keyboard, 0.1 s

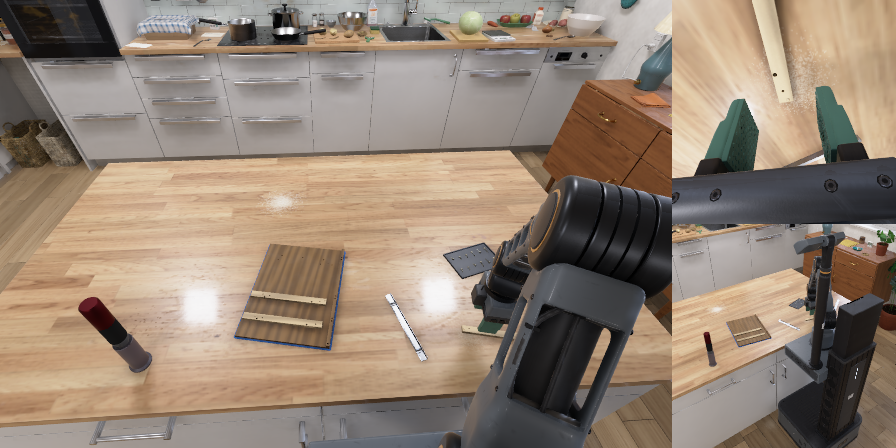R 344 667 407, 0 100 0, -17 0 -99, 50. Base. Camera 743, 0 68 73, 100 0 0

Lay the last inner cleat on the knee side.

> d3 f3 s1 x20
